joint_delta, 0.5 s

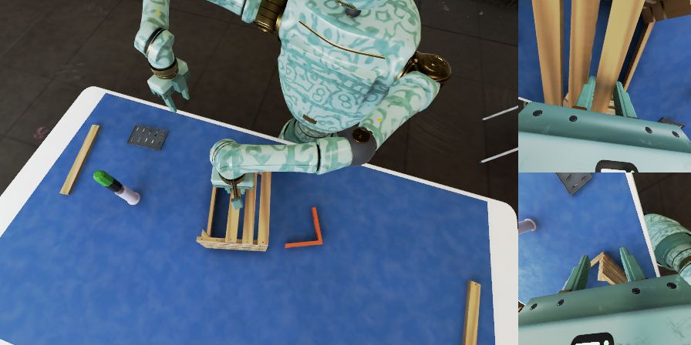R joints 142 64 -125 110 -106 105 96, 450 -344 287, 2 1 -100, -100 -1 -2, 51. L joints 102 -7 -93 49 -121 108 52, 570 -52 199, 0 0 -100, 49 -87 0, 30. Torso joints 284. Base. Camera 750 132 910, -34 -20 -92, -54 84 2

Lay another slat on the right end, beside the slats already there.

R477504525494480526492500 L493500500497500495500490 T501 B500500500
